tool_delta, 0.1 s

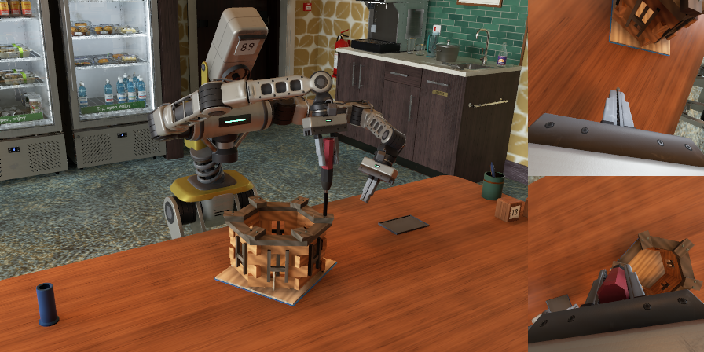R 180 480 1445, 12 95 -28, -92 0 -40, 30. L 331 680 1673, -43 85 -32, -77 -15 62, 2. Base. Camera 827, 0 34 94, 100 -1 0

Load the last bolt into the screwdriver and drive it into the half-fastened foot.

R498500506500499500470 L542510511497510521499 B500500500
